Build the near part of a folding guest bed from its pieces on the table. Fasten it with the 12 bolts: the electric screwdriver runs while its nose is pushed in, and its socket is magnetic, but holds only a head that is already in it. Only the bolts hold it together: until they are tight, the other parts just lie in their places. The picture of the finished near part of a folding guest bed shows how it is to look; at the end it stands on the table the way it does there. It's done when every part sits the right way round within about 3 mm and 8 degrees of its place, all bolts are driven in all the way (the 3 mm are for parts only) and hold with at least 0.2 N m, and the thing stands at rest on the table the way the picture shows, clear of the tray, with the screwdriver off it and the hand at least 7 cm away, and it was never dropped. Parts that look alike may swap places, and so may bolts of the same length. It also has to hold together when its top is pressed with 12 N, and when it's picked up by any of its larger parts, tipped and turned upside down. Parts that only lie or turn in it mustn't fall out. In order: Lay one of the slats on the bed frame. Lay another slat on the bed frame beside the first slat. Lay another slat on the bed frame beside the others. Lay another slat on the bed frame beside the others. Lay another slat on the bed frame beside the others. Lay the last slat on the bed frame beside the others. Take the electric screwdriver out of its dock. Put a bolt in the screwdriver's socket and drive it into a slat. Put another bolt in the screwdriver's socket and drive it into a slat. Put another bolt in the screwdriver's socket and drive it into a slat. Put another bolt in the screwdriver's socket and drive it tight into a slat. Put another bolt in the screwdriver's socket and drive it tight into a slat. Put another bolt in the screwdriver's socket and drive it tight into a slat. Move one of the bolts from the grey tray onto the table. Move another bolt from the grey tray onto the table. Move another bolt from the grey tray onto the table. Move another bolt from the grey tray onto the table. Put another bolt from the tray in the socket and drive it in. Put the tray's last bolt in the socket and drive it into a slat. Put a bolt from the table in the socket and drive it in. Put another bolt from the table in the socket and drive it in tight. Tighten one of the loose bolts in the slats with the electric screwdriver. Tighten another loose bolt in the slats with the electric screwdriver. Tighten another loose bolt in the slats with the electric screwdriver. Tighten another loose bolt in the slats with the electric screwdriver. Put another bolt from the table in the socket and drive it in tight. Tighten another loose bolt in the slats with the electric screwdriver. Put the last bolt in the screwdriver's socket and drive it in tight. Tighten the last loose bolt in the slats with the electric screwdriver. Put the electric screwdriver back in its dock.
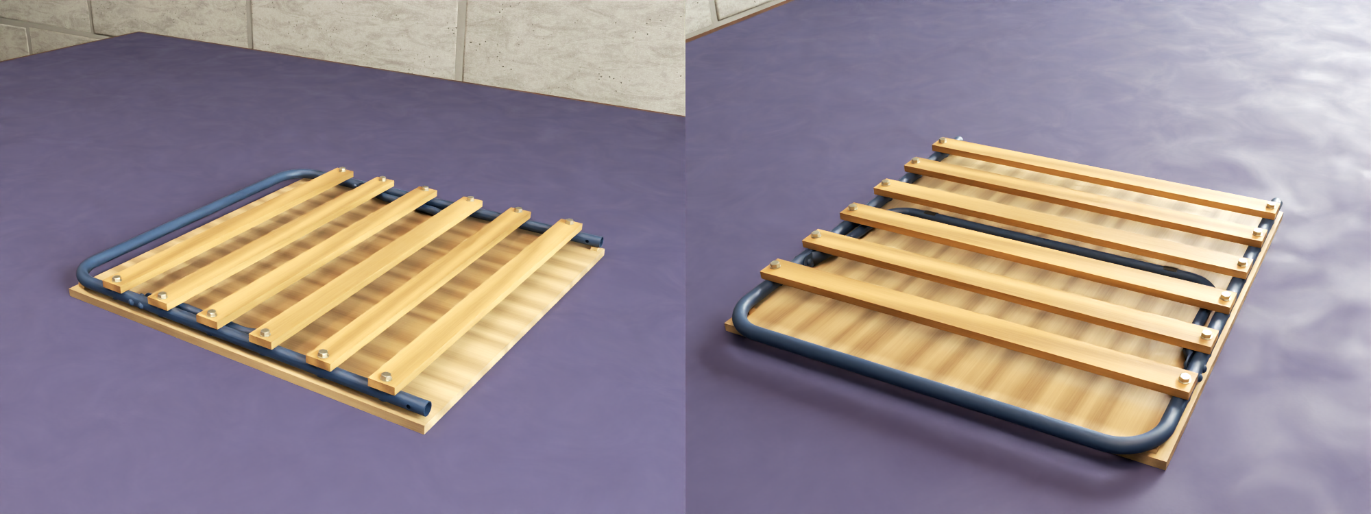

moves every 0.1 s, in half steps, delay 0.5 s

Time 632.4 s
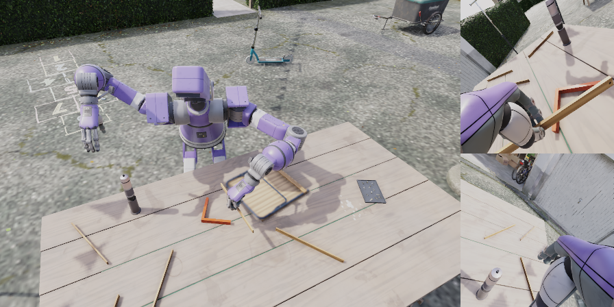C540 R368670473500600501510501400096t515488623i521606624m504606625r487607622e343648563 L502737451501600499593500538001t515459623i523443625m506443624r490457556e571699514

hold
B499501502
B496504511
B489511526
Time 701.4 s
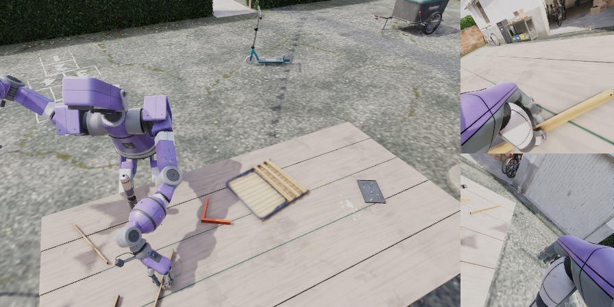C540 R276670449500600500509500400096t515488623i521606624m504606625r487607622e251648540 L432761374497597478401501515012t515466624i523439625m506439625r490460566e432714461

Lt500497500i500503500m500502500
Lt500496499i500502499
Lt501491498i500504499m500504499r500500498
L499500498t501487496i499506498m500506497r500500497
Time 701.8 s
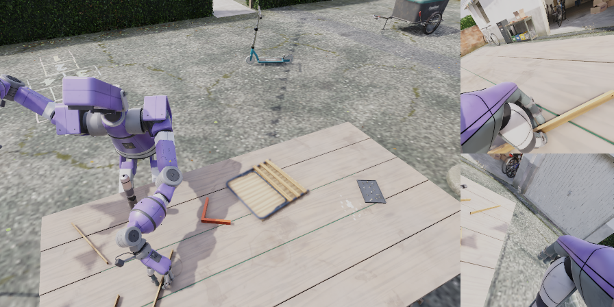C540 R276670449500600500509500400096t515488623i521606624m504606625r487607622e251648540 L432761374497597478401501515014t515468624i523439625m506439625r490460566e432714461

Lt501487496i499506498m500506497r500500497
Lm500505498r500500497
Li499505498r500500497
Li499506498r500500497
Lt501490496m499505498r500500497
Lr500499497
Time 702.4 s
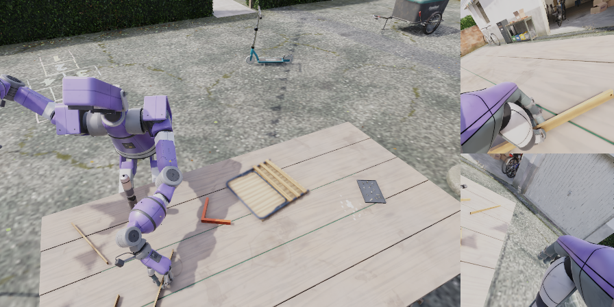C540 R276670449500600500509500400096t515488623i521606624m504606625r487607622e251648540 L432761374497597478401501515002t516460623i523443624m506443624r490459564e431714461

Lr500499497
hold
Lr500499498
hold
